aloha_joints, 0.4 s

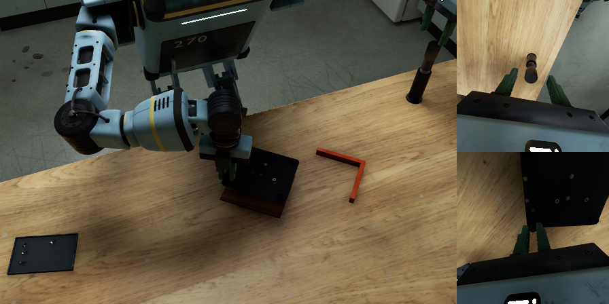R joints 106 26 -74 101 -101 101 -77, 496 -89 109, 1 1 -100, 51 86 2, 15. L joints 102 98 -51 108 -79 107 -72, 348 545 246, 0 -3 -100, -100 -9 0, 60. Torso joints 359. Camera 1156 -321 1022, -61 22 -77, 35 94 -1
[1.773, 1.710, -0.898, 1.889, -1.387, 1.876, -1.254, 0.55, 1.853, 0.451, -1.293, 1.769, -1.758, 1.757, -1.337, 0.14, 0.359]

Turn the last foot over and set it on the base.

[1.833, 1.713, -0.948, 1.842, -1.437, 1.905, -1.321, 0.55, 1.852, 0.443, -1.318, 1.762, -1.772, 1.757, -1.344, 0.08, 0.359]
